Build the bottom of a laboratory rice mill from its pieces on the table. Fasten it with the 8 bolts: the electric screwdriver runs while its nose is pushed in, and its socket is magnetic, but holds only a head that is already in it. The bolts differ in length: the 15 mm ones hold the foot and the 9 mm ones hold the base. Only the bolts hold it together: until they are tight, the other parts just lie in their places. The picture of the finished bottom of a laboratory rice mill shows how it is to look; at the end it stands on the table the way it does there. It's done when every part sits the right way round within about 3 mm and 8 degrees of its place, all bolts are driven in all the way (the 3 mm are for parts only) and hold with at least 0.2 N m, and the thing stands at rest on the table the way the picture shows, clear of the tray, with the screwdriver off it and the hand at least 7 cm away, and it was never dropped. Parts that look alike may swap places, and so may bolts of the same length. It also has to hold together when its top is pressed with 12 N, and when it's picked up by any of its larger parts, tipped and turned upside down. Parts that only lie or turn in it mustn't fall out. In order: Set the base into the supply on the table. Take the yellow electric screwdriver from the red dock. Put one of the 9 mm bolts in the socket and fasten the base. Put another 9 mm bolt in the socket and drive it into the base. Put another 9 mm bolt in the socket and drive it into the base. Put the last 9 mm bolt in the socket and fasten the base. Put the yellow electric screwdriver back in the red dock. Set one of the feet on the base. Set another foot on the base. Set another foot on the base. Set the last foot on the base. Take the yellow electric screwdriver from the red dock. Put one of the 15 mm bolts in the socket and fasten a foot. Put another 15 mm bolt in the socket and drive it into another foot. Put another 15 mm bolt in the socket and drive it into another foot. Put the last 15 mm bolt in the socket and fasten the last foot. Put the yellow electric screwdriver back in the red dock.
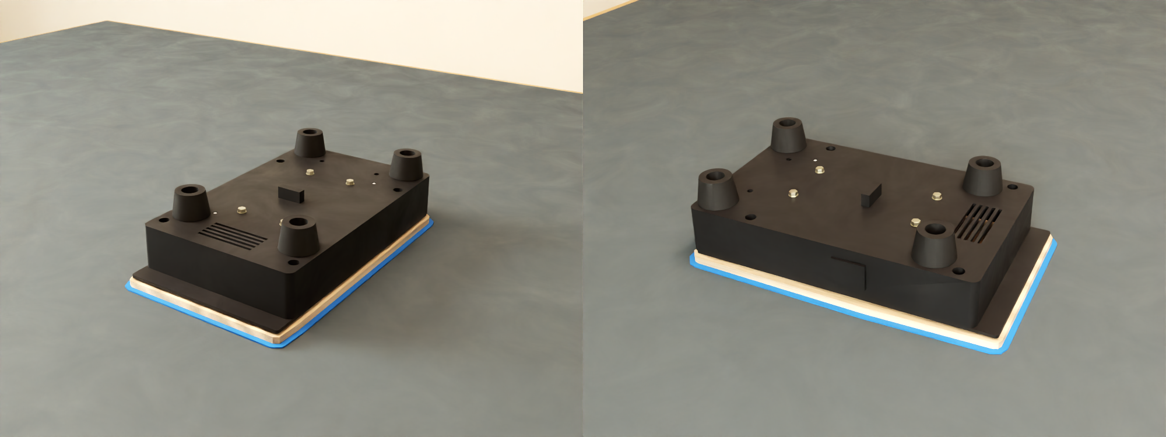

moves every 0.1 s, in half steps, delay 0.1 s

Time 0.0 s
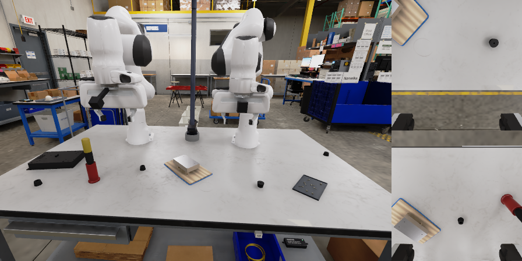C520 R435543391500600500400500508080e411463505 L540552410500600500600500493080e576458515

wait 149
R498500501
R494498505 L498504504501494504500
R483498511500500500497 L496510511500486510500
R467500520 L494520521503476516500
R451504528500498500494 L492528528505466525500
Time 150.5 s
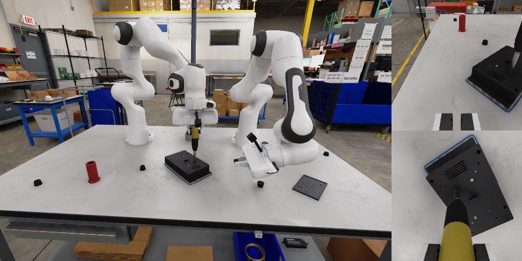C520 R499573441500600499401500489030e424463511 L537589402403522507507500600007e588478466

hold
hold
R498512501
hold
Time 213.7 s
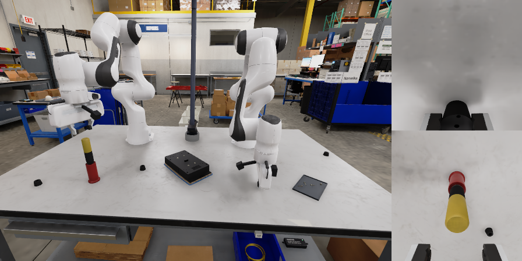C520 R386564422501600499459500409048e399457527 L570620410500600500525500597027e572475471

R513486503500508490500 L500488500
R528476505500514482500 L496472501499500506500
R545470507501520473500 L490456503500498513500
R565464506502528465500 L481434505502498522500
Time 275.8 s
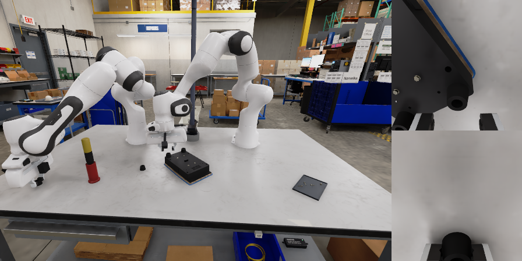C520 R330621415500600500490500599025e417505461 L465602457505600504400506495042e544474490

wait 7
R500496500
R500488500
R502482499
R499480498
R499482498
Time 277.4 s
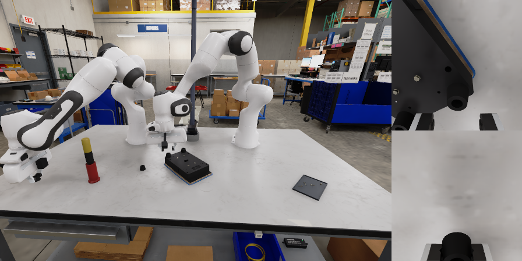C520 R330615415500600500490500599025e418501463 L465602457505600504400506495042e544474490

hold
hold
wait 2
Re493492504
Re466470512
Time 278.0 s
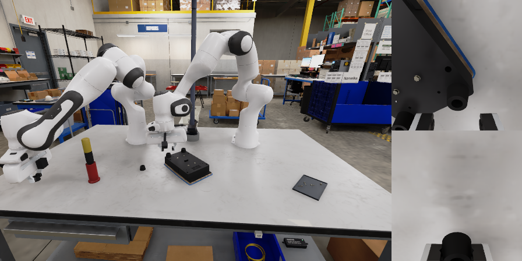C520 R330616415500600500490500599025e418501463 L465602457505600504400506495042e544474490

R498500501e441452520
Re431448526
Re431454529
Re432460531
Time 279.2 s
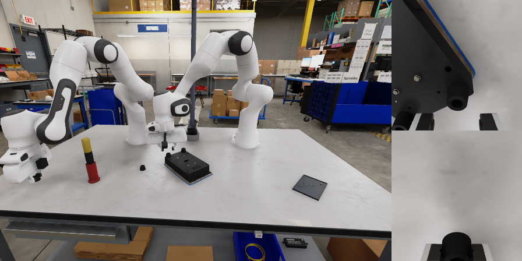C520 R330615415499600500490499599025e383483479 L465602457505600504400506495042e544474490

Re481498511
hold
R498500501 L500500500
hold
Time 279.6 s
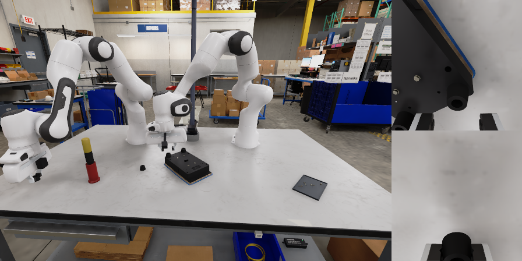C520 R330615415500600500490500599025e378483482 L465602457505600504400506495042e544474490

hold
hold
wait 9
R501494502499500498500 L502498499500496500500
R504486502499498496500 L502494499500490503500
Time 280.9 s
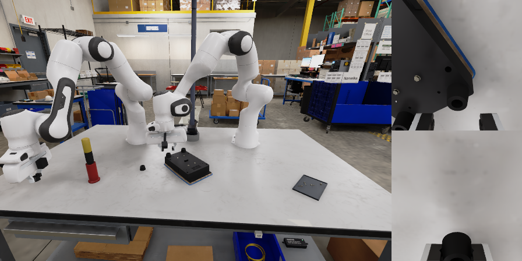C520 R330615415500600500490500599025e378483481 L465602457505600504400506495042e544474490

R507468499499494493500 L505486496499478508500
R514454498498490488500 L509478495500464513500
R524434498497486484500 L512472493503448516500
R533420499498482478500 L516468492505438519500
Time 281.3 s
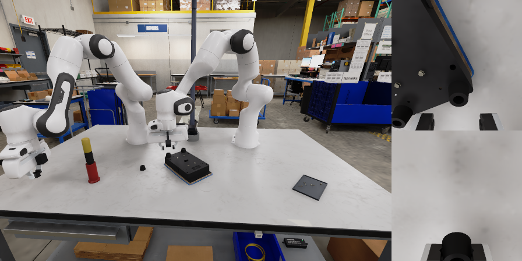C520 R332610415505600499486502599025e378479485 L466600456499600504402500479042e547472492

R544410500496480477500 L521466488508430519500
R555410504495480475500 L521466485512428521500
R565418509494478474500 L526466484516426523500
R571426511494478474500 L528468484519428523500
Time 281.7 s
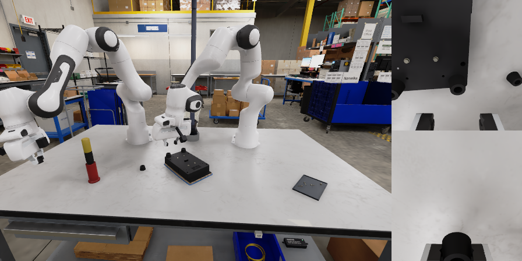C520 R341592415520598497473508596025e382471496 L470593453482598505425490434042e554467496

R573430510494480474500 L527468483522428521500
R576430507491480474500 L526466481527430520500
R582432508491480474500 L526466481531432521500
R590436506490480475500 L527468480534432522500
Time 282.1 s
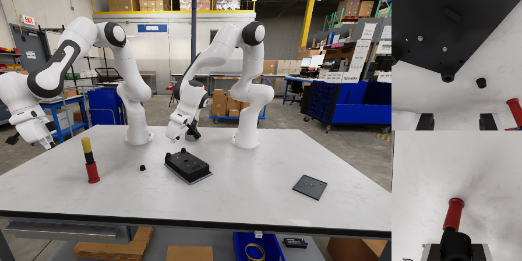C520 R356577417537593496461519590025e388464505 L476586450463593506471495404042e561463500

R593440506490480475500 L527470480538434521500
R590442506488480473500 L526470478541436521500
R592446507488480473500 L526470478543438521500
R596450506487482475500 L526470478546440521500
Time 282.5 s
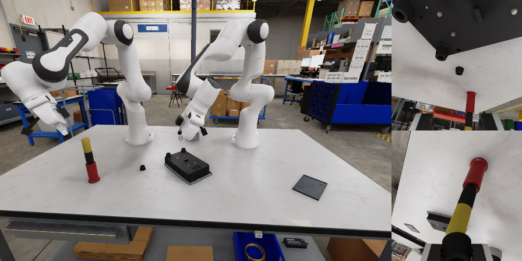C520 R374564418553585495453534581025e395460513 L482579446446584507519521404042e566461504

R596450506485484476500 L527468480549442522500
R594450507484484474500 L529468481551444520500
R594452507484484474500 L530468480553448521500
R596456509484484474500 L529468479556452521500
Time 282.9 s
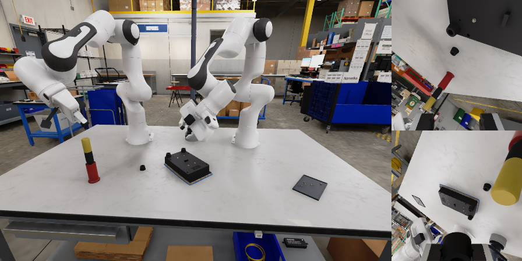C520 R394554420567574494451551570025e401458520 L487572441430571507550556434042e571459508

R597458508482484476500 L530468480559454521500
R602460507481486474500 L530468480562456521504
R606462506481486474500 L529470479563460520500
R604466507480488475500 L528470477566462520500
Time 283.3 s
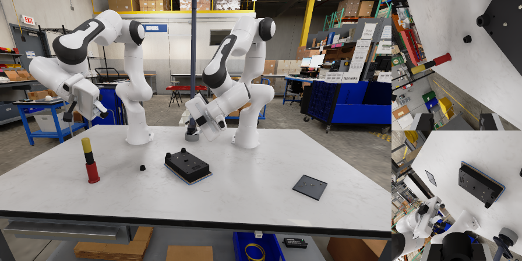C520 R415545421580560493454568557025e405457525 L493566437418556508554582484046e575458511

R604470510480490475500 L528470477568466522497
R603476511480490475500 L529470476568468522500
R603480508480490475500 L528470477569472521507
R602482507478492477500 L525466480572476521500
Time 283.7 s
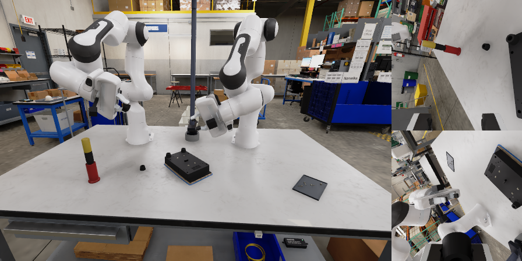C520 R436539423589544493463583542025e409457530 L499559432408539508539583540045e577458510

R603484505478494477500 L521464478573478522500
R603486508478494477500 L513464479573482522500
R603494508478494477500 L503468479572486521500
R603500505478496477500 L496472480571490519500
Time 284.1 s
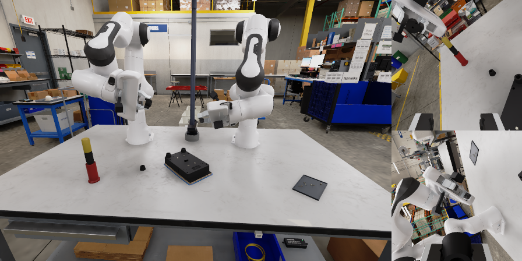C520 R458535424596527493475593526025e410457530 L503551428402520508517553583043e579458507

R602512504478498477500 L489478486562494519500
R595522505479498478500 L484484490551496518500
R578528503482500481500 L485490494536498512500
R559530503486500483500 L487496497524500506500
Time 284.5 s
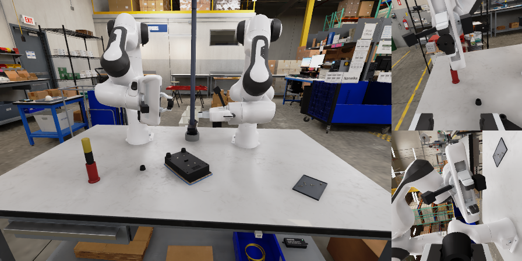C520 R479537425599510493490599509025e411458522 L502546425400504508508511599043e579459502

R541526502490500488500 L492498499511500504500
R526520500494500492500 L496500501504500502500
R513510500
R506504501499500498500
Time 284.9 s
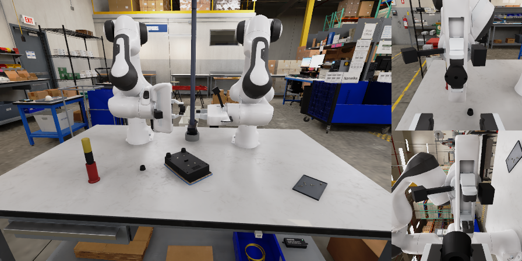C520 R489542425600500492500600500025e411460513 L500546425400500508508500600043e578460500

hold
R500500500
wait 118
R500500500497500500500
R500500500490500500500
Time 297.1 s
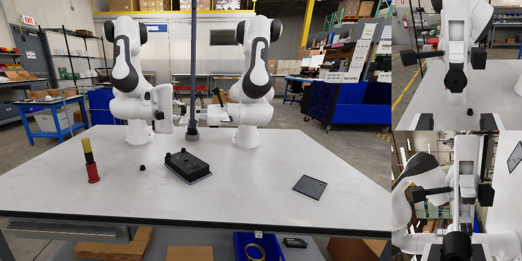C520 R489542425600500492500600500025e411460512 L500546425400500508508500600043e578460500

R502500499480500501500
R502500499464500504500
R500500500449500504500
R500500500434500505500
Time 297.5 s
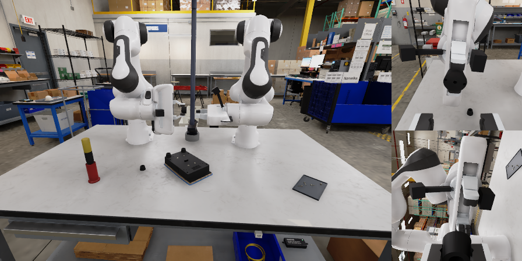C520 R489542425600500493499599484025e411460512 L500546425400500508508500600043e578460500

R501502502427500506500
R501500502424500506500
R500500500423500504500
R502500499423500504500
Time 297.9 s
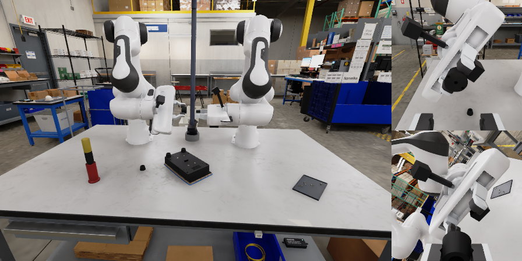C520 R489542425600500493495577437025e411460512 L500546425400500508508500600043e578460500

R502502499427500506500
R500502500434502505500
R498502501446500503500
R500500500463500502500
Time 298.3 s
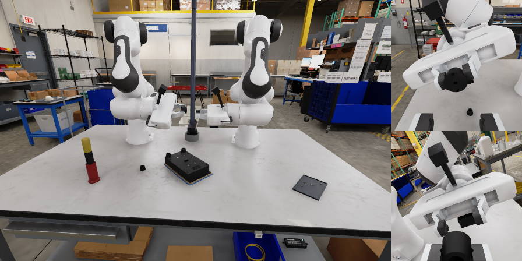C520 R490542425600500493493533406025e411460512 L500546425400500508508500600043e578460500

R500500500478500502500
R500500500490500500500
hold
R500500500500500500500
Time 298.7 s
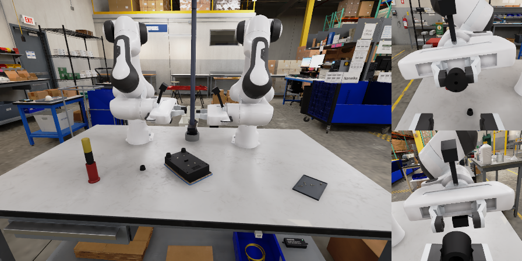C520 R489542425600500493493514401025e411460512 L500546425400500508508500600043e578460500

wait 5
R500500500498500501500
hold
hold
hold
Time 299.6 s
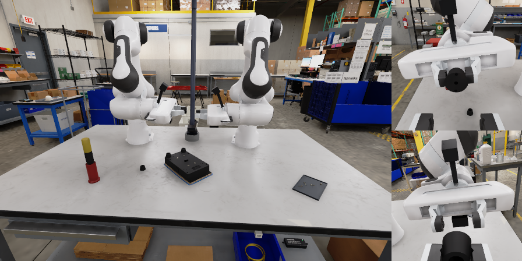C520 R489542425600501493493513401025e411460512 L500546425400500508508500600043e578460500

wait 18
R501502502 L503500500
R504508502499500506500 L509500498
R507518505500500513500 L519500497
R509530508499500521500 L533500496
R515546511500500531500 L549498496
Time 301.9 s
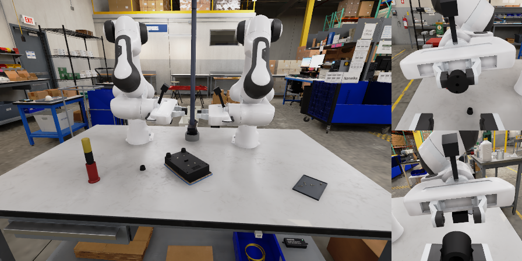C520 R490544425600505493492513401025e412460512 L502546425400500508508500600043e578460500

R521562513500498544500 L564496496
R526572515499498552500 L577492496
R528580518500498557500 L590492496
R527582520500498560500 L594490497
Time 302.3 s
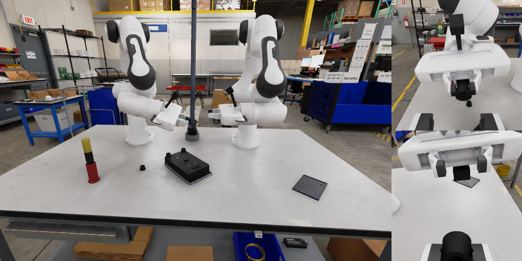C520 R494556428594532494491510401025e414460513 L514545424400500507507500600043e582459502

R527582520500498560500 L588492497
R524580516499498561500 L580494496
R524582516501496561500e529522453 L563496494
R527580517500496560500 L548494492
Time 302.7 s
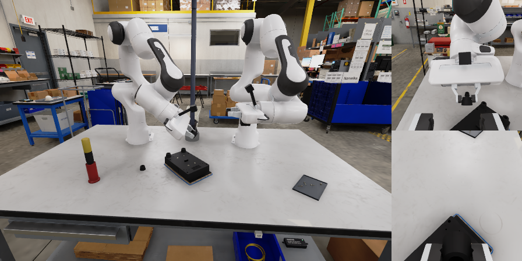C520 R499574432573568497489507401025e419463507 L533543423400500507507500600043e586459504

R527578517499496558500e555528470 L530496493
R525576518499496555500e574528488 L520496496
R521572519501496554500 L510498500
R517566520499496552500
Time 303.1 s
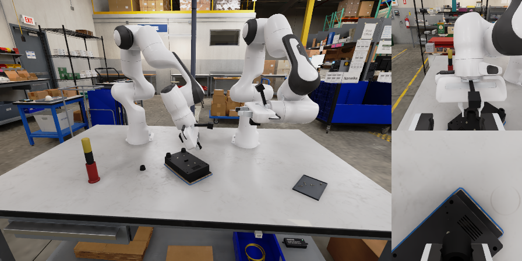C520 R504590435539592501491505401025e430469500 L541542422400500508508500600043e587459503

R511556519500496544500
R507544515501496536500
R504530507500498526500
R504520505500498516500
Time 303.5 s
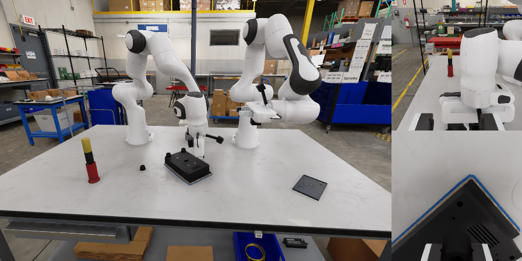C520 R507602439508600502492503400025e442474500 L541542422400500508508500600043e587459503

R501510502
hold
hold
hold
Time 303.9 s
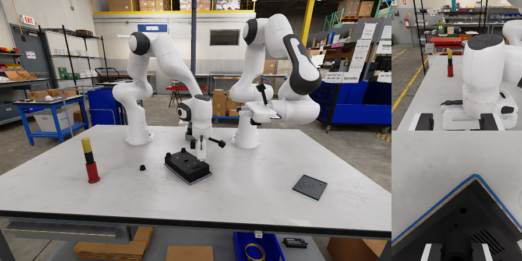C520 R508605439501600502493502400025e445476500 L541542422400500508508500600043e587459503

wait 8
R500502500
R501506502
R504510502501498502500
R504514502
R501516502
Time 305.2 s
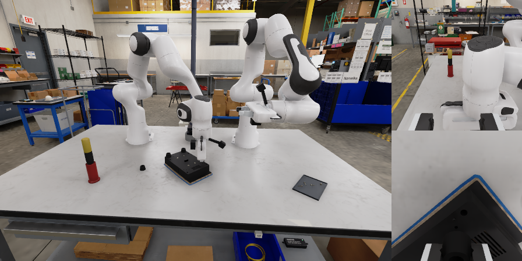C520 R508606440501600503493503400025e445477499 L541542422400500508508500600043e587459503

R500514500
R500510500
R500510500
R501508502
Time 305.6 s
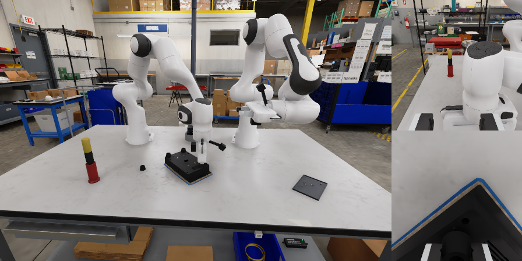C520 R508609440500600503494503400025e447478498 L541542422400500508508500600043e587459503

R503506500
hold
R501506502
R500502500
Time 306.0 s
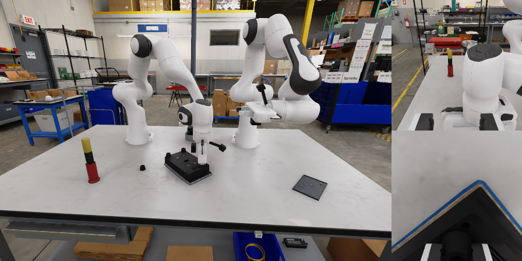C520 R509610440500600503494503400025e447479497 L541542422400500508508500600043e587459503

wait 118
R500502500500500500517
hold
hold
hold
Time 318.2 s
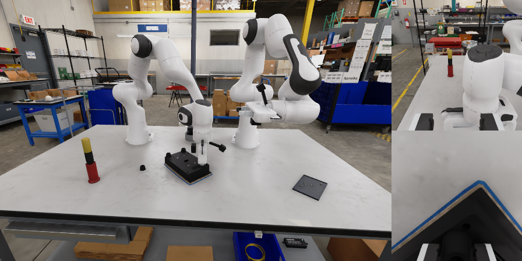C520 R509610440500600503494503400038e447479497 L541542422400500508508500600043e587459503

hold
R500494500
R500488500
R499474498500502500500
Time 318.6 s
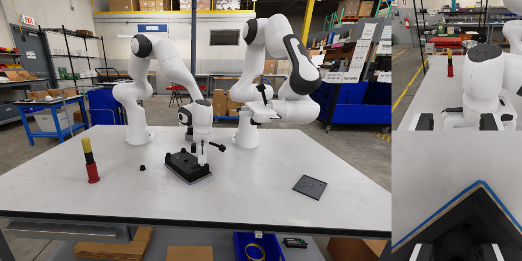C520 R509610440501600503494503400042e447479497 L541542422400500508508500600043e587459503

R494462499
R480450501500506500500
R460446502498510501500
R440448503498514501500
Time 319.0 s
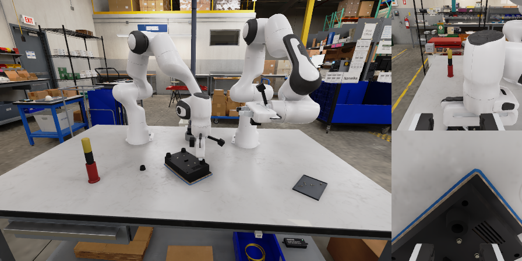C520 R506601440501600502490503400042e443475500 L541542422400500508508500600043e587459503

R424456506500516500500
R410468507500518500500
R401480506501518502504
R399492506501518502500
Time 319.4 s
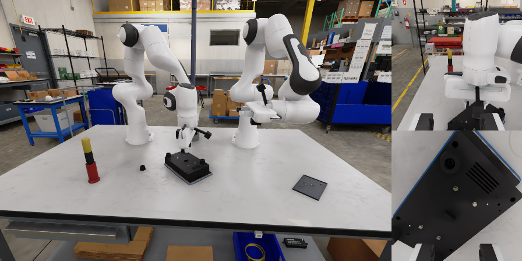C520 R489593441501600501479501402042e432466507 L541542422400500508508500600043e587459503

R396500506501520502500
R393506506500520503497
R394510507498518501500
R397516507500518500508
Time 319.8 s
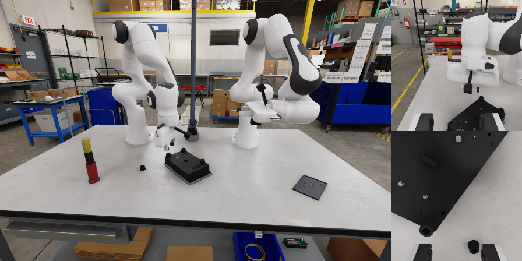C520 R467593443501600501465501406045e422462512 L541542422400500508508500600043e587459503

R399522503500520500500
R403528502500520503500
R409536506500518503500
R423542507500516500500
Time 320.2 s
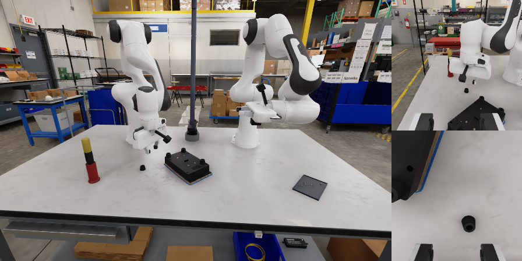C520 R446598444500600500453500412044e416460513 L541542422400500508508500600043e587459503

R440546506500514500500
R460538502498512501500
R477530501500508503500e522512476
R489516499
